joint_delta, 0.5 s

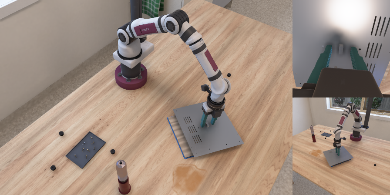R joints 4 49 83 -15 55 17, 472 -33 52, 0 0 -100, -58 -82 0, 38. Camera 638 -694 986, -39 50 -77, 78 62 1

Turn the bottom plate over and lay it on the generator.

R500505503503490503462
